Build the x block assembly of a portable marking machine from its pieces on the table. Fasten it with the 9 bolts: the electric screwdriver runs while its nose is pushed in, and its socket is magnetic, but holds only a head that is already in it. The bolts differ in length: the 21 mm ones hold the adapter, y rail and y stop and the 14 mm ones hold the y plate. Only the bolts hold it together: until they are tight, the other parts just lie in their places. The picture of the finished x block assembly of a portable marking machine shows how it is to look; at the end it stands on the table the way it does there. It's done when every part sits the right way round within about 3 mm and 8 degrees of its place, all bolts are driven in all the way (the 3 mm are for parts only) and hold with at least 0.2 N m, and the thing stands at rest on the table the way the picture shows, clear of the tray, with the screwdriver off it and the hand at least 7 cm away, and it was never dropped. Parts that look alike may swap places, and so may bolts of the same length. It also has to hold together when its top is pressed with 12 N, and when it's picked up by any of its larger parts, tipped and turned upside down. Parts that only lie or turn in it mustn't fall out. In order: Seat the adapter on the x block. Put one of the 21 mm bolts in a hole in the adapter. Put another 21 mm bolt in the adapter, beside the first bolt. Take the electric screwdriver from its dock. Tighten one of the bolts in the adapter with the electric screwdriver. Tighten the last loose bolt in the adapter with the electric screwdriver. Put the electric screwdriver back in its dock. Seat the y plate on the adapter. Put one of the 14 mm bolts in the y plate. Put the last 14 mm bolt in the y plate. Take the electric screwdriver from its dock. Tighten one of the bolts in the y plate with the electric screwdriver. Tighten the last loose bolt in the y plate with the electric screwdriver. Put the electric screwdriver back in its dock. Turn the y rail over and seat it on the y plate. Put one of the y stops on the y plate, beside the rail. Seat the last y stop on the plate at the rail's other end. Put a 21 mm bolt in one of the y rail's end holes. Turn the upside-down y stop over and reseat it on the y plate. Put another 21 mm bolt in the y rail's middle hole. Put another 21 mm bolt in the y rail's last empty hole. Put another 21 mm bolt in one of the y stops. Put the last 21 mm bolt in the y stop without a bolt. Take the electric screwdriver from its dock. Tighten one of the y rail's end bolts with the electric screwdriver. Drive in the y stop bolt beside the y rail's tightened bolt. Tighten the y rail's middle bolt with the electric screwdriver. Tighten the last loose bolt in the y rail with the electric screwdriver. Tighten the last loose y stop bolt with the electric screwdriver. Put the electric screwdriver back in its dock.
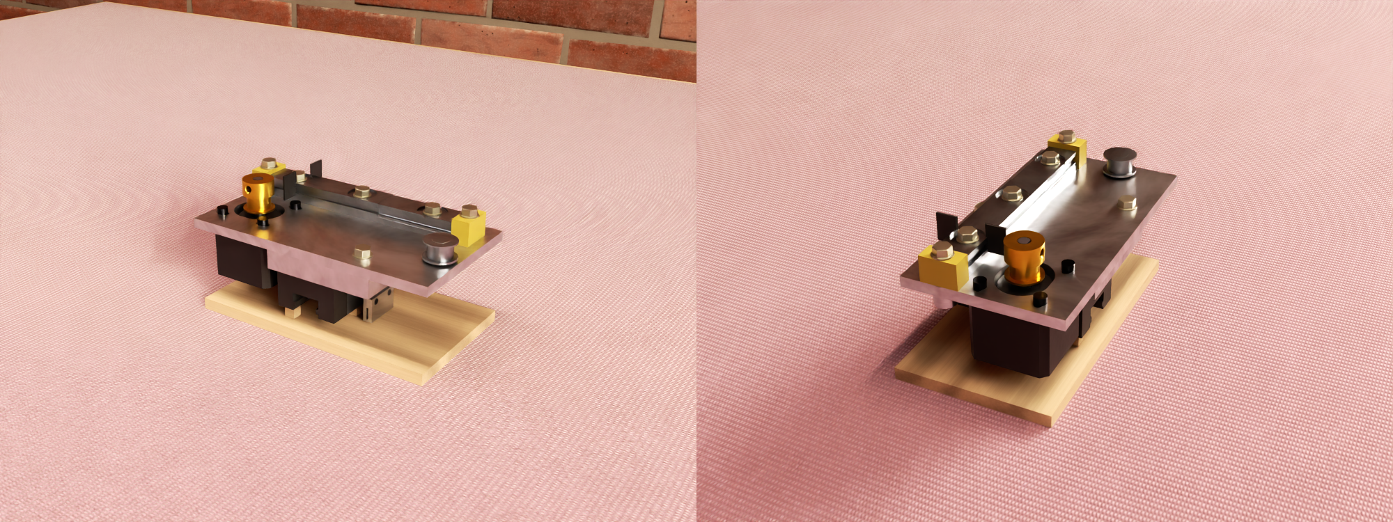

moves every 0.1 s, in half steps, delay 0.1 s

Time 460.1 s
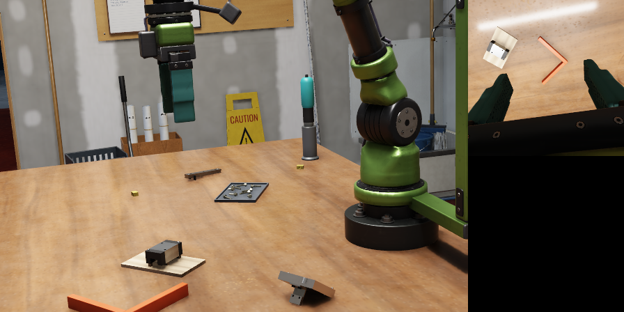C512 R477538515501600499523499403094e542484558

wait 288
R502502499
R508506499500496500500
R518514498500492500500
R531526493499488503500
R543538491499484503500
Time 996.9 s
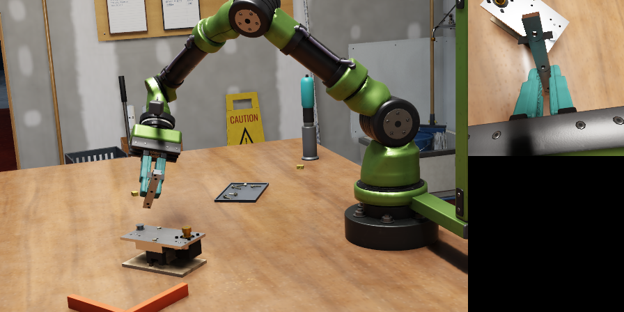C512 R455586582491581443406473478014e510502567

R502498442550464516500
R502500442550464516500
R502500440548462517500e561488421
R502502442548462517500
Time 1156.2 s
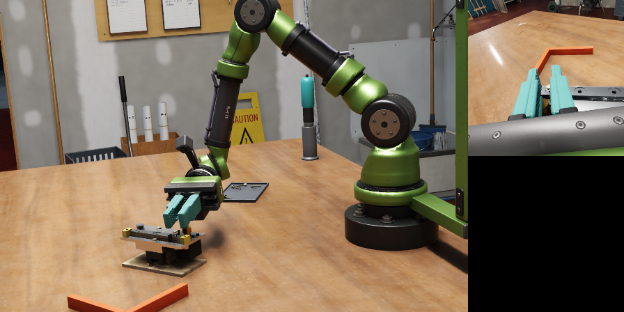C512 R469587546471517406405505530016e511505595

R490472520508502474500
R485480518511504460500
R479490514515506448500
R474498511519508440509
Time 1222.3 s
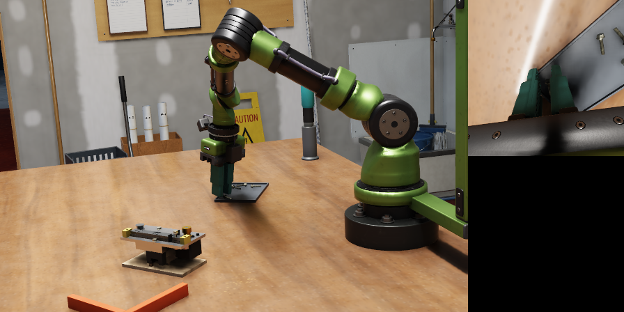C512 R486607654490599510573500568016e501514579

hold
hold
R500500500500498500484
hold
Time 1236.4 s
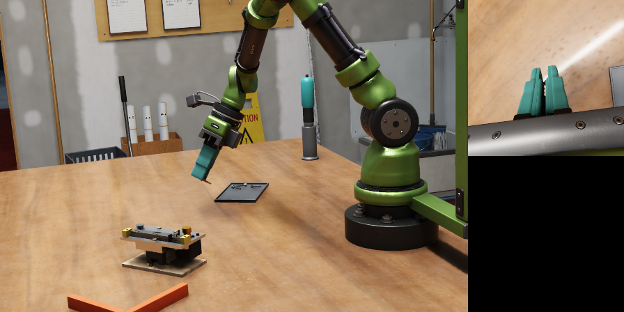C512 R475589625450586488519524595008e524490577

R472476399492452543500
R473478401492452543500
R476482403493454545500
R478484404491456546500
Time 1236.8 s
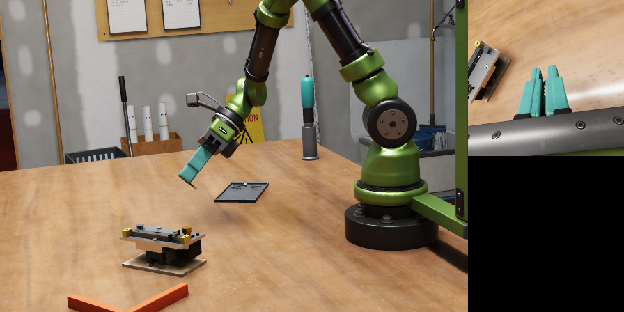C512 R469584604434566464477529593008e530487580

R482484402491458546500
R484486402489460546500
R486488403487460545500
R487490405485462546500
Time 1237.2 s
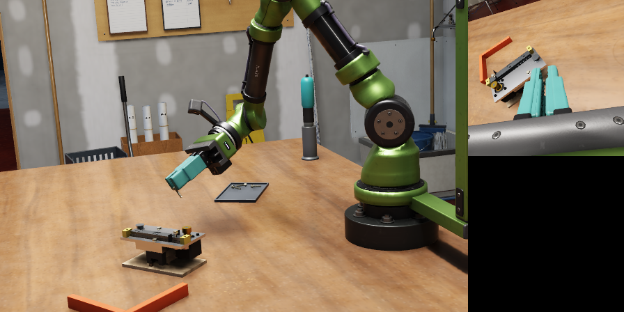C512 R465581583431539439442521579008e525490584

R488496407485466546500
R490500408484468544500
R491506416485474535500
R489514429489482527500
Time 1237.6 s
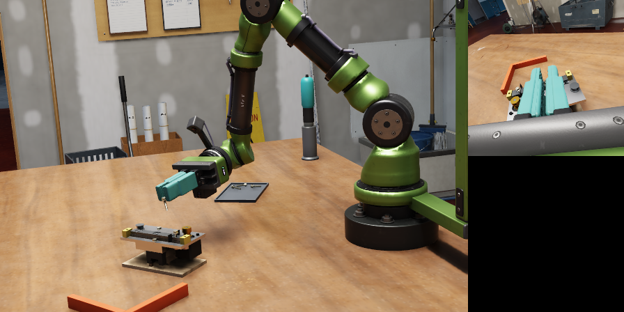C512 R463581563441510420420507560008e515500590

R489518446493488517500
R491520463497494510500
R493516479
R495510491500500500500
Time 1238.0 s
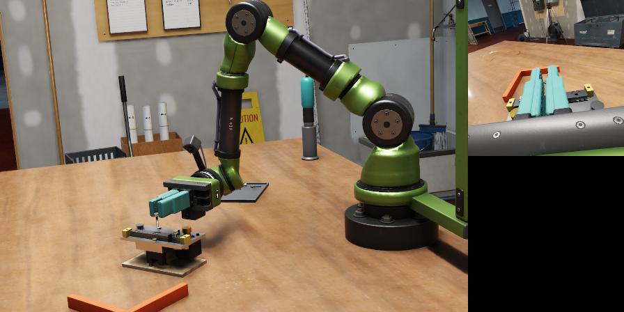C512 R460584552446500416416500554008e507509592

R497504497
hold
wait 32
R501502497
R503502497498500501500
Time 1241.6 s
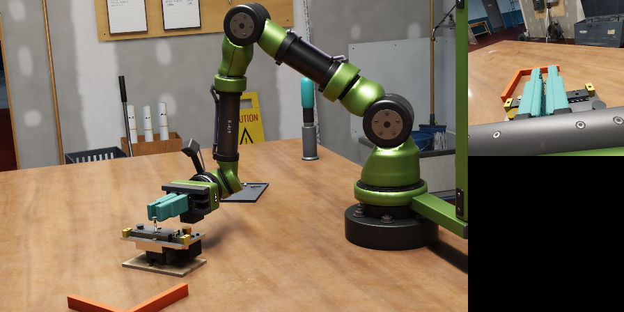C512 R460585552446500416416501554008e506510591

R502502495497500499500
R501502497
R499504498
R500506500
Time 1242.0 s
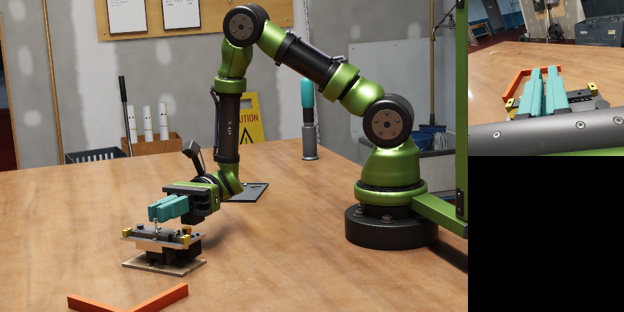C512 R460586551446499416416502554008e506510591

R500506500
R500506500
R500508500
hold
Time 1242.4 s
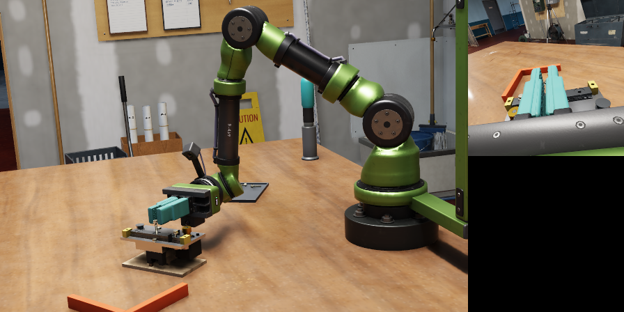C512 R460586551446499416416502554008e505511592

R500506500
hold
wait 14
Re507500521
hold
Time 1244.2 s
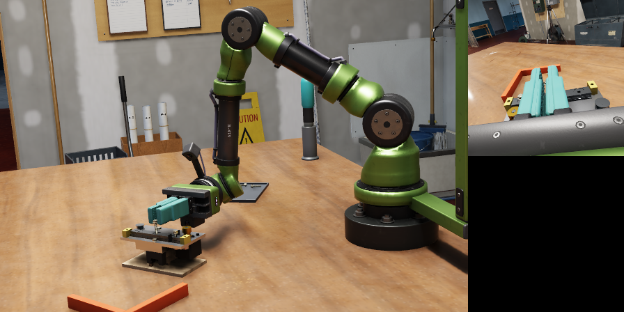C512 R460586551446498416416502554008e505511592

hold
hold
hold
hold
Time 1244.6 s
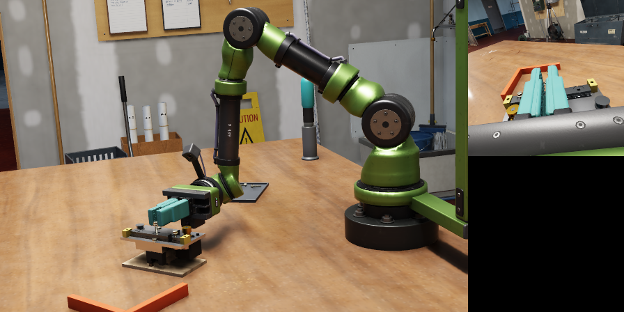C512 R460587551446499416416502554008e506512595

R500498500
R502496499
R502498499501500502500
R502500499503498501500
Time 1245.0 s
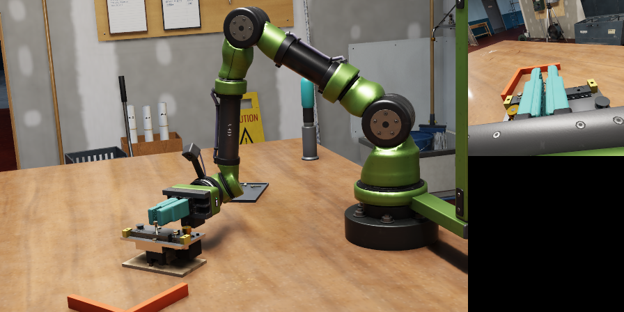C512 R460587551446499416416501554008e506511595

R502504499
R502506499
R502506499
R502506499
